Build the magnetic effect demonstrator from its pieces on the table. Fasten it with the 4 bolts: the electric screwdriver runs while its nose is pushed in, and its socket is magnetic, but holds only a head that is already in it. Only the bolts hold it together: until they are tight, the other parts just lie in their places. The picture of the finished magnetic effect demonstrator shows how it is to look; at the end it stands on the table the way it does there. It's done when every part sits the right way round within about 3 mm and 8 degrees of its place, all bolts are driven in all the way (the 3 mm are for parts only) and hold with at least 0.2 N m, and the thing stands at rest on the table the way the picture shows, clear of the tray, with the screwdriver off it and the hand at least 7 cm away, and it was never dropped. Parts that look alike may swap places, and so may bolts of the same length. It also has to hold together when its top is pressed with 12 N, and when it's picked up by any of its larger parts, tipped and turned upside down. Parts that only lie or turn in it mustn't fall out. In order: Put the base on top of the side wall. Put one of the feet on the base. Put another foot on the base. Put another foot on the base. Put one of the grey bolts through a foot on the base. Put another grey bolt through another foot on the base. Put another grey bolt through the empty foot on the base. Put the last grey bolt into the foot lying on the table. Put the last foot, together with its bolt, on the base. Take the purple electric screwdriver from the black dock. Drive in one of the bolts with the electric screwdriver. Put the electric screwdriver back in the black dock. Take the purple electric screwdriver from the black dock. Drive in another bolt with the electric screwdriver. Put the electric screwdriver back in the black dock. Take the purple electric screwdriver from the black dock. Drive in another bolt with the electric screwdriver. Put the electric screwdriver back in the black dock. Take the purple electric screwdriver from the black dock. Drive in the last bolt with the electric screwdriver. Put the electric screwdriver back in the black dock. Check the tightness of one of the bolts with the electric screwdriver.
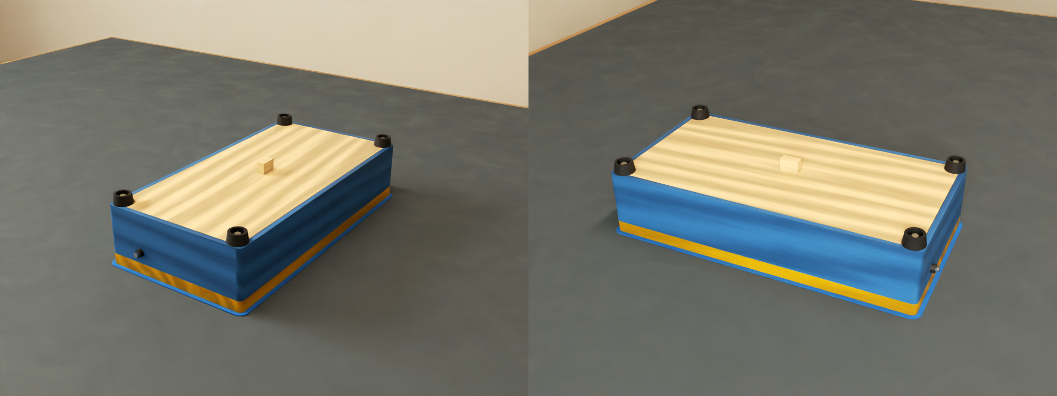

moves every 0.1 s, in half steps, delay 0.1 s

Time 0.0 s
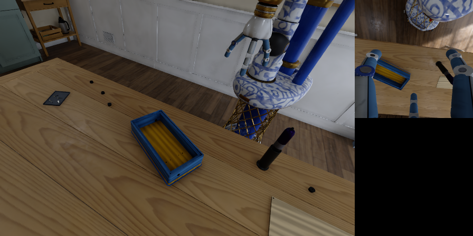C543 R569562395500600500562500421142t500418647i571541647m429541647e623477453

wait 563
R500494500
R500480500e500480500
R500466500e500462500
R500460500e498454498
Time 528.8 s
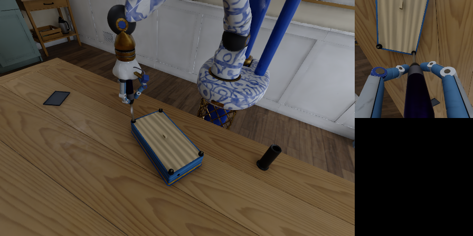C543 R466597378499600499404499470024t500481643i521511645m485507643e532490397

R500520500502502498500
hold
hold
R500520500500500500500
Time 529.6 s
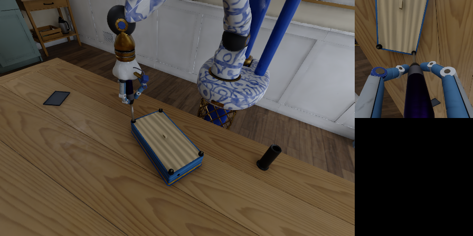C543 R466597378499600500404499471024t500481643i521511645m485507643e532490397

hold
hold
hold
R502520498500502500500
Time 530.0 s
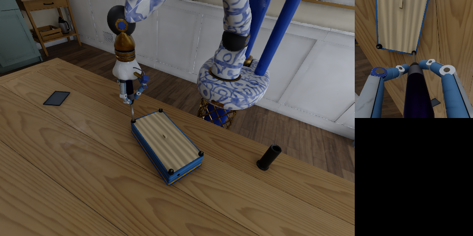C543 R466597378499600500404499471025t500481644i526503645m490514642e532490397

R498500498500500500500i470495485
Ri471501487
Ri474506490m509477490
Rt500515492i478509493m508475489
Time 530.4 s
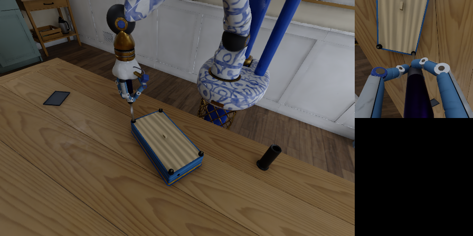C543 R466596377500600499405500470025t500481644i520491640m495521641e532490397

hold
Ri479512494m504472490
Ri483517497m501470491
Rm502469490
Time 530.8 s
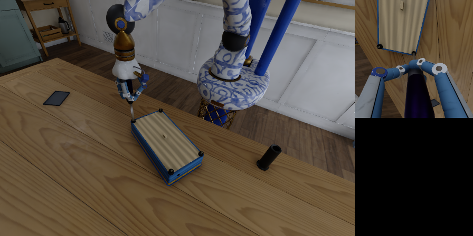C543 R466596377500600499405500470025t500482643i517489640m496521641e532490397

Rm506469488
Rm506469488
hold
Ri482514496
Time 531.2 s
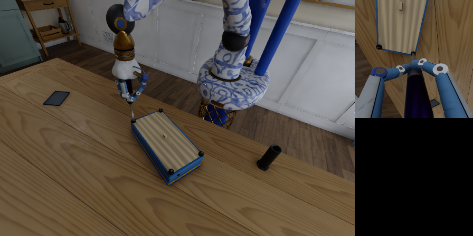C543 R466596377500600498405500470024t500482643i517491640m493521642e532489397

Ri483514496m508468487
Ri483514496
Rt500515491i484515496
Ri484515497
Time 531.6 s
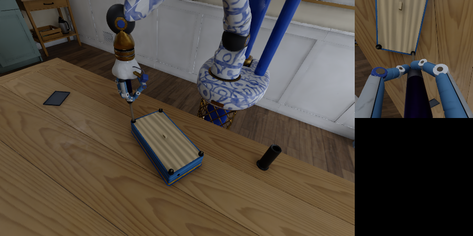C543 R466596377499600499404499470024t500482643i516492640m489520643e532489397

Ri485514497m511468485
Rt499515492i486514498
Rt499515492i487512498m515470485
R502508502t499514493i489508498m520473484
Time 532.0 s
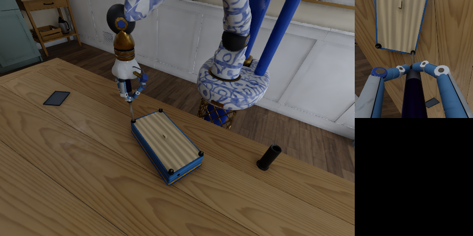C543 R466596377499600499404498470023t500482643i514498641m480516644e532489397

R502512502t499514492m523476483
R502516500t499514493i491506498m524477483
R502516500t498514493i491505498
R502518500t498514492i492505498m525478483
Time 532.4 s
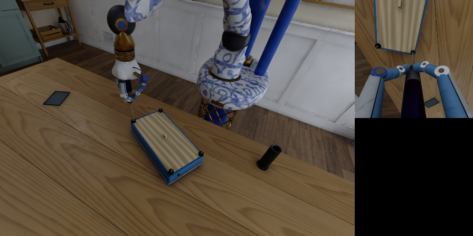C543 R466597377498600499404498471023t500482643i514498641m480516644e532490397

Rt500513493i483500491m524481486
R502518500500502498500
R502520500
Ri484502492
